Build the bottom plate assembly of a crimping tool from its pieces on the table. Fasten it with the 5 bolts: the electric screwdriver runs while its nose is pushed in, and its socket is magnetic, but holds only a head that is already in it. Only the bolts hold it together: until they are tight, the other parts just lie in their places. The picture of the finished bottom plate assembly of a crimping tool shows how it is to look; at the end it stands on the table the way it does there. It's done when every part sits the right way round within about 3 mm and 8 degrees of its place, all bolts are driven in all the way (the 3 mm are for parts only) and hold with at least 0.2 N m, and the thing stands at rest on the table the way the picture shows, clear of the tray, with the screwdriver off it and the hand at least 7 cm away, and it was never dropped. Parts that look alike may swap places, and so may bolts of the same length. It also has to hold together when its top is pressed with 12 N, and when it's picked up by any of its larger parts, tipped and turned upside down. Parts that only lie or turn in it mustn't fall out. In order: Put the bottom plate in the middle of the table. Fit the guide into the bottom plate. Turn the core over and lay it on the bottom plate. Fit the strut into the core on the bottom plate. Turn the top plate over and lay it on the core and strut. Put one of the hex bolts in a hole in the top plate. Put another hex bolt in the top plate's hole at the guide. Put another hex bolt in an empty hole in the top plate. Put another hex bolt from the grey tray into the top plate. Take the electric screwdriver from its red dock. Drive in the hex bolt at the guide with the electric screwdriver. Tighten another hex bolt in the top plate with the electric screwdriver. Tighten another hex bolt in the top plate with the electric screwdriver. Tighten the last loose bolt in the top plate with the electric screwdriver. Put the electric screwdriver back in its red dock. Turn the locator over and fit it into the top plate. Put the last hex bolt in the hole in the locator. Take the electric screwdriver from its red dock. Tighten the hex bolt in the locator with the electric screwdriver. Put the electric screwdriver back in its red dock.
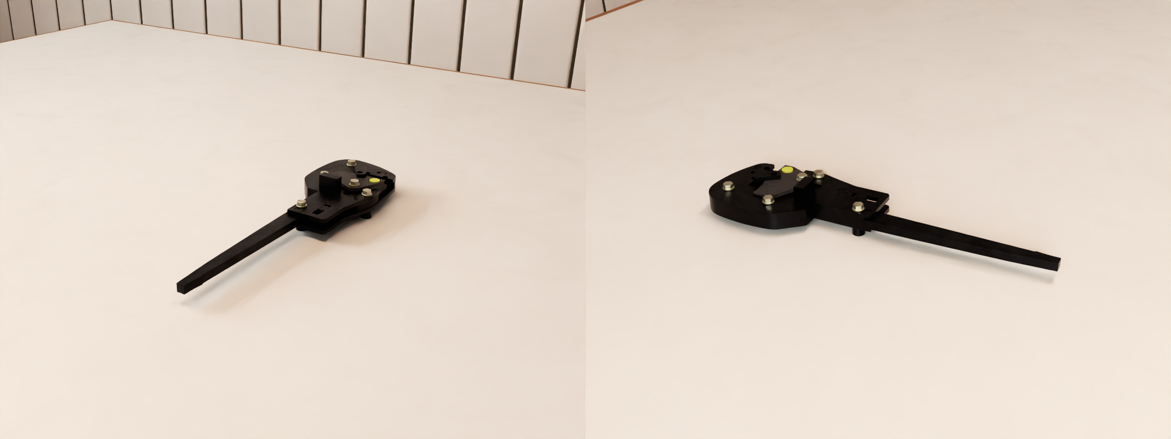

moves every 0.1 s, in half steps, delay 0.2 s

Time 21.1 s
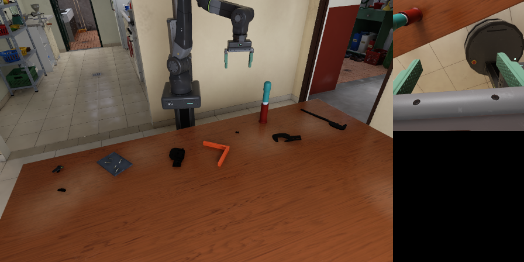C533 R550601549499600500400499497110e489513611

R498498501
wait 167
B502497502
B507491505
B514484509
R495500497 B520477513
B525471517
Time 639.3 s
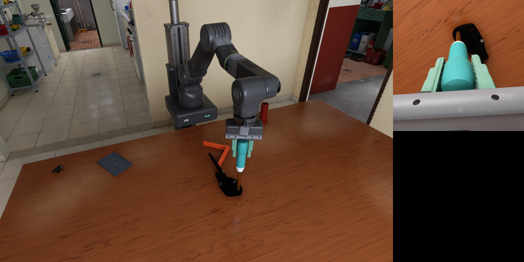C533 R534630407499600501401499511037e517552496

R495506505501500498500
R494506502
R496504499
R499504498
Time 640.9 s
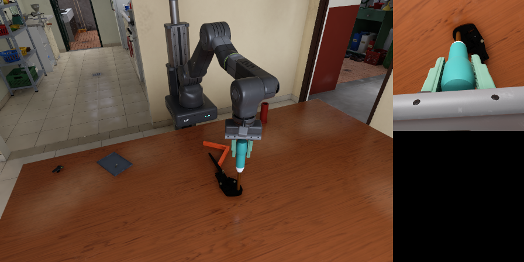C533 R533630407500600500401500511037e517551496

hold
R501508502
R501512502
hold
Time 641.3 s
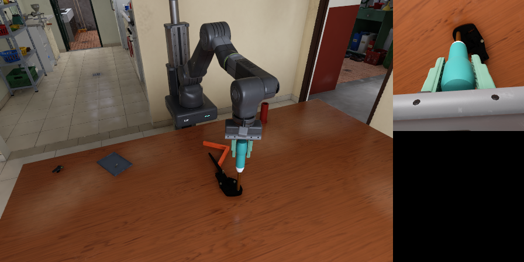C533 R533630407500600500401500511037e517551496

R501510502
R501512502
R501512502
R501514502
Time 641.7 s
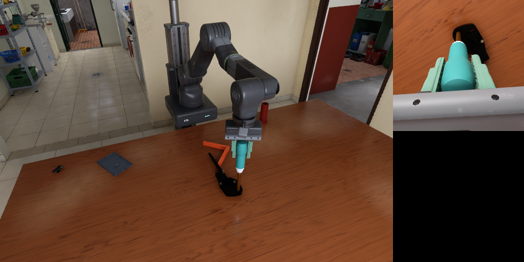C533 R533631407500600501401500511037e517552496

hold
hold
hold
hold
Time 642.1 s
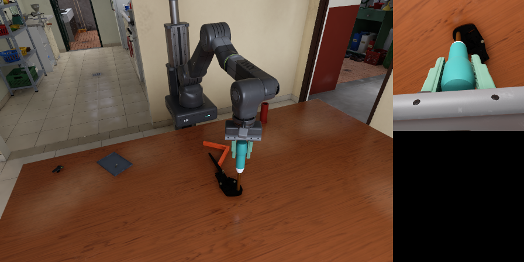C533 R533631407500600501401500511037e517552496

hold
R501514502
hold
hold
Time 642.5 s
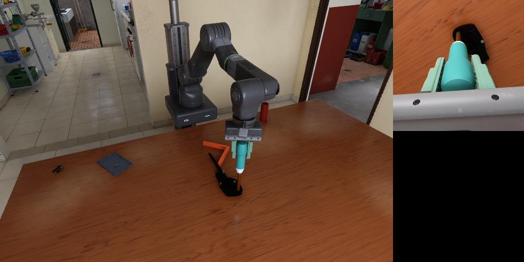C533 R533631407500600501401500511037e517552495

hold
hold
hold
hold
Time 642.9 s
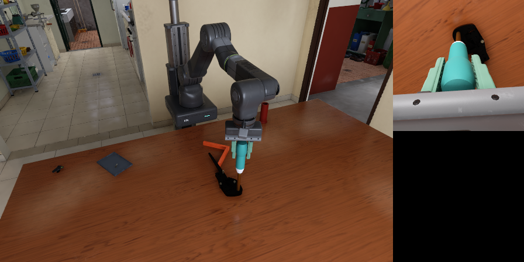C533 R533631407500600501401500511037e517552495

R501514504
hold
hold
hold
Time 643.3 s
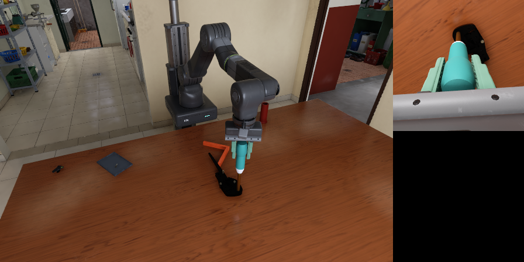C533 R533632407500600501401500511037e517552495

hold
hold
R501514502
hold
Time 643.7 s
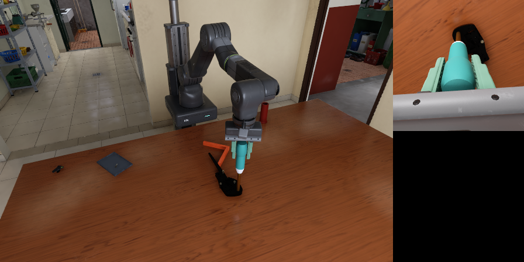C533 R533632407500600501401500510037e517552495

hold
hold
hold
hold
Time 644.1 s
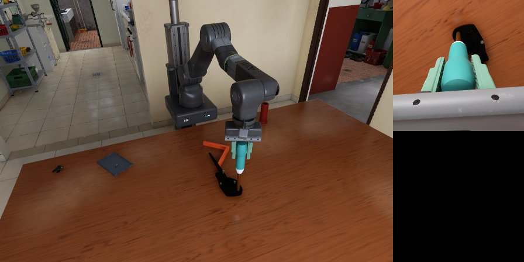C533 R533632407500600501400500509037e517552495

R501514502
hold
hold
hold
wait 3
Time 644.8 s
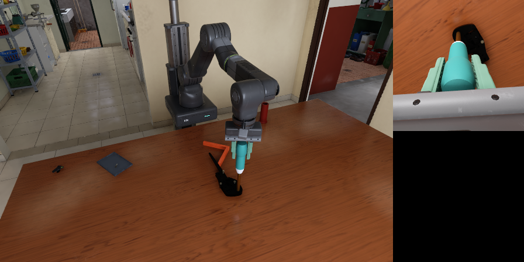C533 R533632407500600501401500511037e517552495

hold
hold
hold
hold
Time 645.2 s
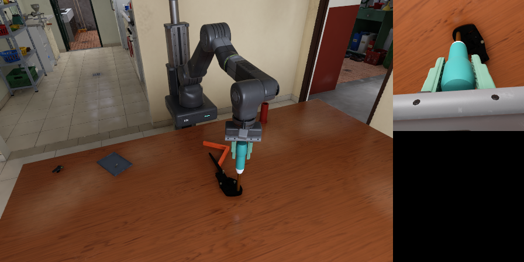C533 R533632407500600501401500511037e517552495

hold
hold
hold
hold
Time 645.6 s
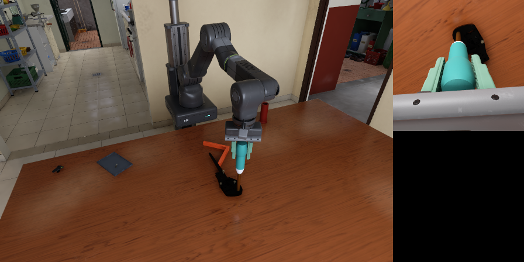C533 R533632407500600501401500511037e517552495

hold
hold
R499514504500496500500
R499508504500490500500
R499484504500484500500
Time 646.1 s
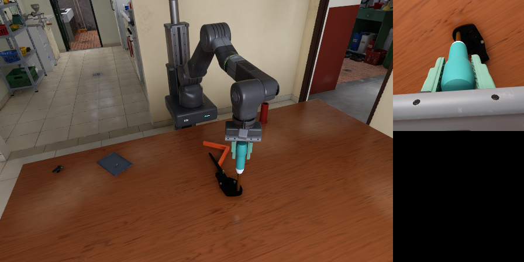C533 R533632407500600501401500510037e517552495

R497460505500482500500
R497464505500488500500
hold
hold
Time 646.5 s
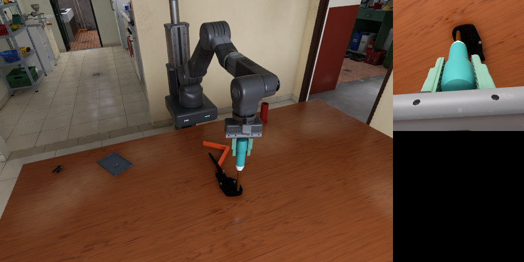C533 R533627407500600500400500499037e517551497

hold
hold
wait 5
R499494504500502500500
R499490511500504500500
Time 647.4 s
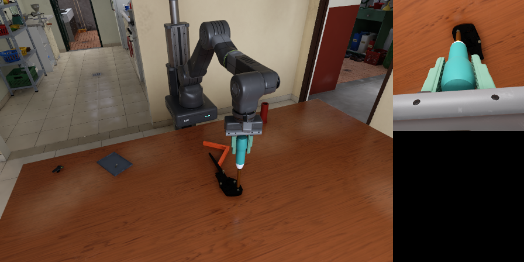C533 R533626407500600501400500498037e517550497

R496486522500508500500
R493484533500514500500
R491488536500514500500
R493492527500510500500
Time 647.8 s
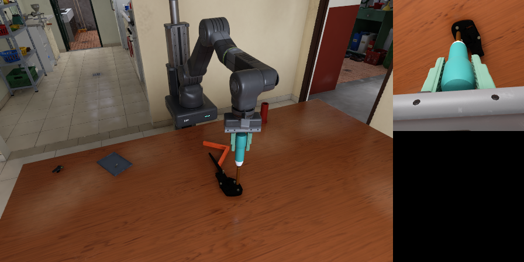C533 R532625410500600501400500503037e516548499

R495494518500508500500
hold
hold
hold
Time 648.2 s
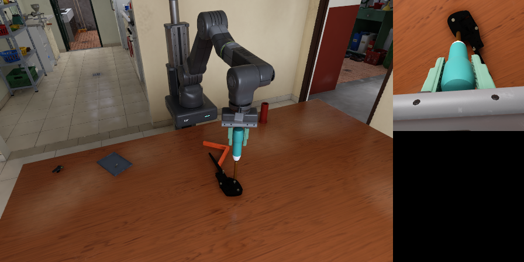C533 R531624415500600501401500511037e515542504

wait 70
R499498504
R500502506
R502506506
R501506504
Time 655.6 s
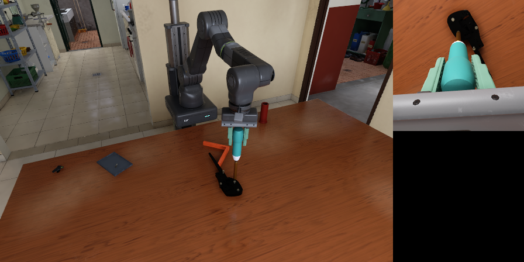C533 R531624415500600501401500511037e515542504

R499506504
R499506502
R501506502
R501506502
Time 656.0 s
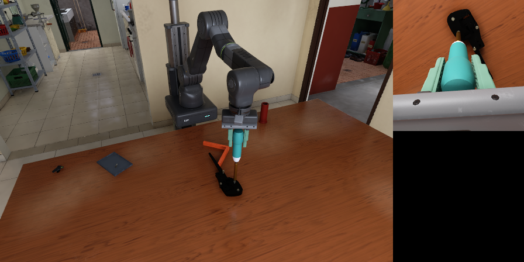C533 R531626416500600501401500511037e515542504

R499506502
R499504502
R499506502
R499506502
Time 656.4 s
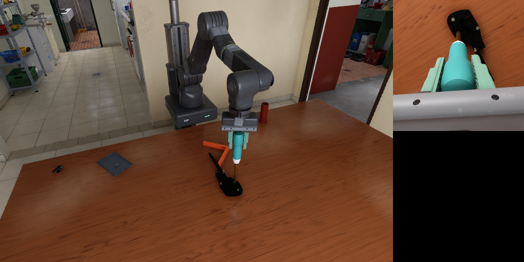C533 R531628416500600501401500511037e515543503

R501508502
R503508503
R504506505
R502504508
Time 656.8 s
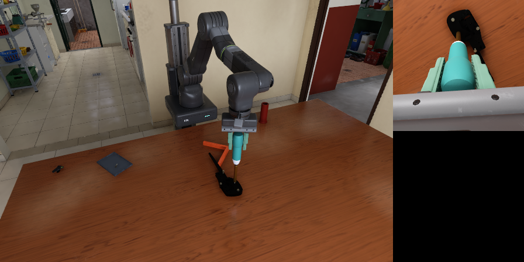C533 R532629416500600501401500511037e515543503

R500504508
R498504507
R495504505
R493506504
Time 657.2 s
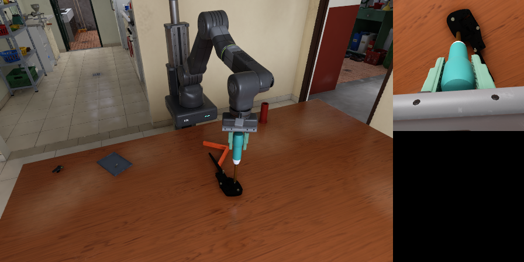C533 R532630417499600500401499511037e515542504

R494506502
R495504497
R499504496
R501506498
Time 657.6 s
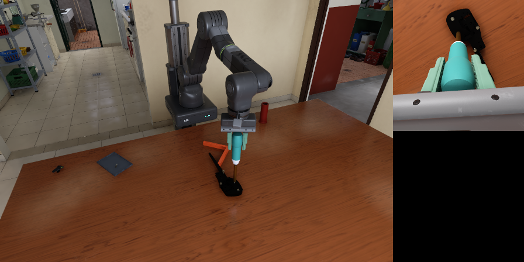C533 R531630417501600500401501511037e515542504

R504506501
R503504503
R501504504
R499506504
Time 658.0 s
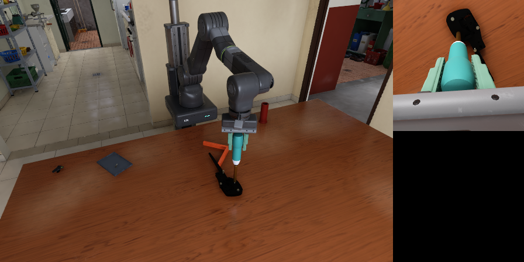C533 R532630416500600501401499511037e515543503

hold
hold
hold
hold
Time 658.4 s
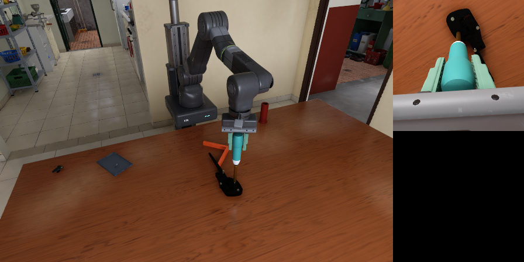C533 R531630416500600501401500511037e515543503

hold
hold
hold
hold
